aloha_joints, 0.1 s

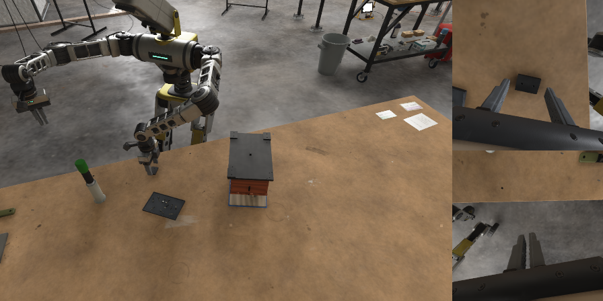R joints 95 41 -80 66 -92 103 -25, 548 -304 272, 0 -1 -100, 77 -64 1, 7. L joints 88 21 -117 89 -92 62 -11, 443 78 31, 0 0 -100, -99 -17 0, 63. Torso joints 398. Base. Camera 1110 668 960, -67 -24 -71, -34 94 0
[1.540, 0.360, -2.042, 1.561, -1.601, 1.086, -0.183, 0.57, 1.653, 0.722, -1.399, 1.159, -1.605, 1.806, -0.438, 0.07, 0.398, 0.000, 0.000, 0.000]

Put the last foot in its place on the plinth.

[1.515, 0.350, -2.051, 1.539, -1.616, 1.068, -0.185, 0.57, 1.653, 0.722, -1.399, 1.159, -1.605, 1.806, -0.439, 0.08, 0.398, 0.000, 0.000, 0.000]
